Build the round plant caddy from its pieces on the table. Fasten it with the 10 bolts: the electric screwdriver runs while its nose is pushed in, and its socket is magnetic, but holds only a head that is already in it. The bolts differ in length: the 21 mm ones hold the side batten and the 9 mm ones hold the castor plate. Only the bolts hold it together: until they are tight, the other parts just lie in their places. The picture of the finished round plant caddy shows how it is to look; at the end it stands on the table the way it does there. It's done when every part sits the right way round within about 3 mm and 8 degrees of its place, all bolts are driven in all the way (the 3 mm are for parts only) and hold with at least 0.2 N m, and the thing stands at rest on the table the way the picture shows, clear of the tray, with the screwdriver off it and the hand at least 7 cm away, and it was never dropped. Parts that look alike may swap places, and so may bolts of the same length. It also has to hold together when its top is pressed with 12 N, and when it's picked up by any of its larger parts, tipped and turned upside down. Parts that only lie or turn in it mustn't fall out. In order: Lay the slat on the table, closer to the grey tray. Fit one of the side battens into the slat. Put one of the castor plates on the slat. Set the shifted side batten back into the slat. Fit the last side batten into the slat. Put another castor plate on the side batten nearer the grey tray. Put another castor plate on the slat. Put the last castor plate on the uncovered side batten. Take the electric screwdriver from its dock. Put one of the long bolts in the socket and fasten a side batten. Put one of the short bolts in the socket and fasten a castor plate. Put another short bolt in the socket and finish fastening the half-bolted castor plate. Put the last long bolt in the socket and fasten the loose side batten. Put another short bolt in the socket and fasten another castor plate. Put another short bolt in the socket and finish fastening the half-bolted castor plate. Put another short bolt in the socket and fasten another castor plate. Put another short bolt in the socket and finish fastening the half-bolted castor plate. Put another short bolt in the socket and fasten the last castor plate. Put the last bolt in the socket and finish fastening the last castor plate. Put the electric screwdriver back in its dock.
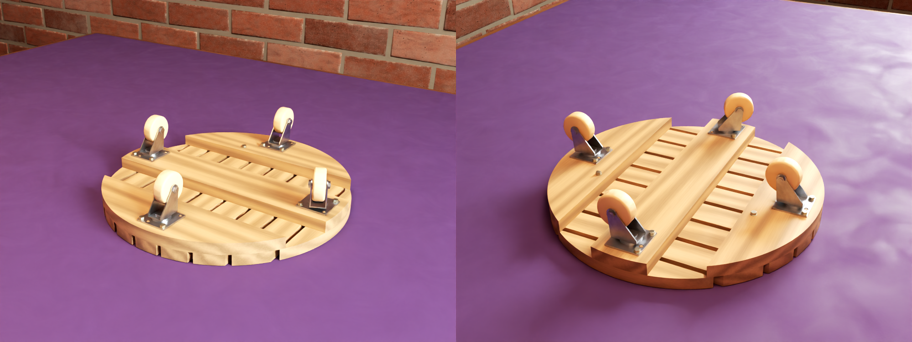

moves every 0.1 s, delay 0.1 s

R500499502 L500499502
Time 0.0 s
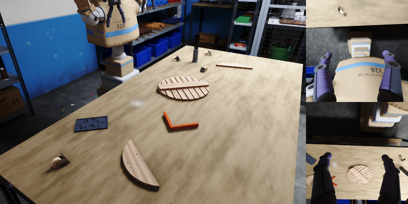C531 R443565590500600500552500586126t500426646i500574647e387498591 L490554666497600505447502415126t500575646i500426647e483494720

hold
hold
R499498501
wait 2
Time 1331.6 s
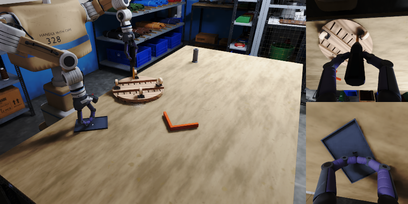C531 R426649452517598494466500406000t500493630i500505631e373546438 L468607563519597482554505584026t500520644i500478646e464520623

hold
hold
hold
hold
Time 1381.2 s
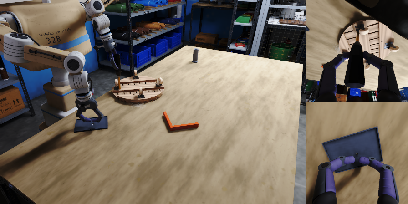C531 R428647450502598518599500489008t500487630i500512631e377556442 L450608528532595493507505600026t500520644i500478646e451517575

R499502502
R499505501
R499507501
R499508502 L500501501
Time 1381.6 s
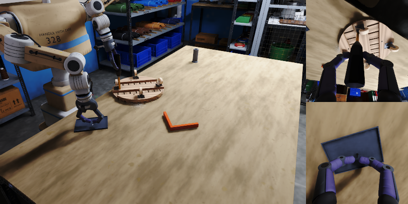C531 R428648450501598518599501489008t500487630i500512631e378557443 L450608528532595493507505600026t500520644i500478646e451517575

R499506502
R499503501
R499502501 L499502502
R499501502
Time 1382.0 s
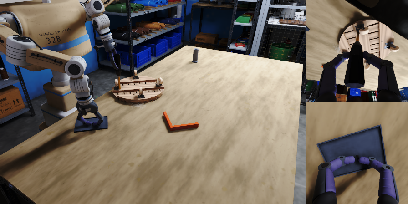C531 R428652451502598518599501489008t500487630i500512631e378559444 L451607528532595493507505600026t500520644i500478646e451517575

hold
L500502501
Ri500501500
hold
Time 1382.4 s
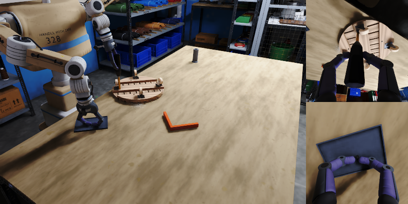C531 R428652451502598518599501489007t500488630i500511630e378559444 L450607528532595492507505600026t500520644i500478646e451517575

Ri500501501
hold
hold
hold
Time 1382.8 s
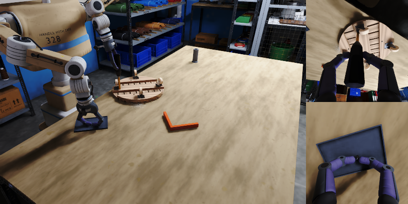C531 R428652451502598518599501489007t500488630i500512630e378559444 L450608528532595493507505600026t500520644i500478646e451517575

hold
hold
hold
Rt500501501i500498501
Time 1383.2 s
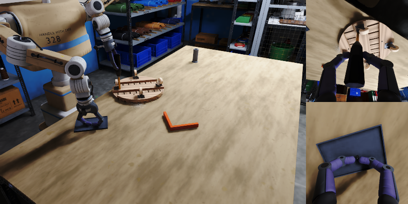C531 R428652451502598518599501489007t500488630i500512630e378559444 L450608528532595493507505600026t500520644i500478646e451517575

Rt500504500i500495500
hold
R500499501t500504500i500495500
R500498501t500503501i500496501
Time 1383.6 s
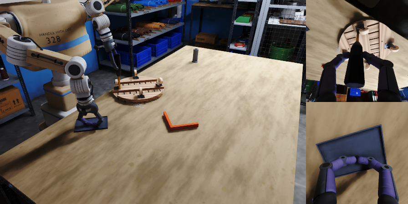C531 R428652451502598518599500489000t500491629i500508630e378559444 L451608528532595493507505600026t500520644i500478646e451517575

R499496501t500503501
R498494501t500503497i500493495
R499492501t500511490i500482485
R499492502t500517484i500474475
